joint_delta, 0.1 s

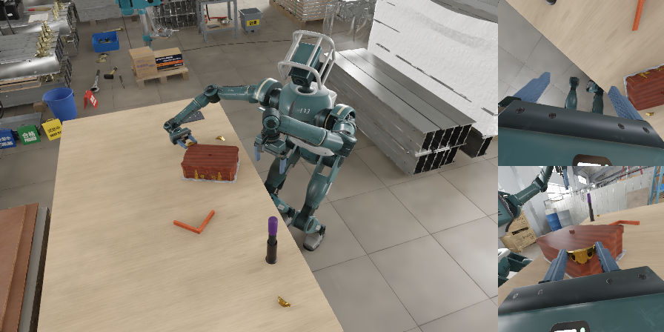R joints 67 72 -96 57 7 96 -117, 446 -410 94, 18 98 1, 98 -18 0, 53. L joints 112 27 -81 74 -76 113 -129, 500 152 295, 0 0 -100, 0 -100 0, 110. Torso joints 258. Base. Camera 1348 794 1185, -57 -51 -65, -65 76 -2

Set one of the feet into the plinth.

R500504500510500494499490 L500501500500500500500500 B500500500
